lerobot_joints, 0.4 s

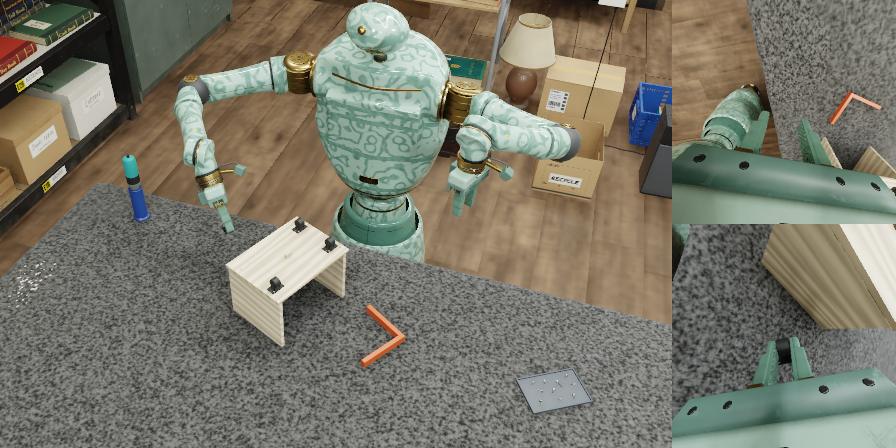R joints 94 62 -84 98 -100 72 -112, 569 -262 892, 24 44 -87, 77 46 45, 18. L joints 114 64 -77 112 158 -140 -7, 449 320 1038, 0 -1 -100, 93 -37 0, 42. Torso joints 230. Base. Camera 1742 430 2087, -71 -24 -66, -33 94 2
{"right_j1.pos": 93.5, "right_j2.pos": 61.7, "right_j3.pos": -84.0, "right_j4.pos": 98.4, "right_j5.pos": -100.5, "right_j6.pos": 72.2, "right_j7.pos": -111.8, "right_grip.pos": 16, "left_j1.pos": 113.7, "left_j2.pos": 64.4, "left_j3.pos": -76.9, "left_j4.pos": 112.1, "left_j5.pos": 158.0, "left_j6.pos": -140.4, "left_j7.pos": -7.4, "left_grip.pos": 38, "t1.pos": 230.4, "forward.pos": 0.0, "left.pos": 0.0, "turn_left.pos": 0.0}

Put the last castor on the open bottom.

{"right_j1.pos": 85.2, "right_j2.pos": 55.1, "right_j3.pos": -70.5, "right_j4.pos": 85.5, "right_j5.pos": -77.7, "right_j6.pos": 61.0, "right_j7.pos": -99.1, "right_grip.pos": 0, "left_j1.pos": 113.7, "left_j2.pos": 64.4, "left_j3.pos": -76.9, "left_j4.pos": 112.0, "left_j5.pos": 158.0, "left_j6.pos": -140.5, "left_j7.pos": -7.4, "left_grip.pos": 38, "t1.pos": 230.4, "forward.pos": 0.1, "left.pos": 0.0, "turn_left.pos": 0.0}
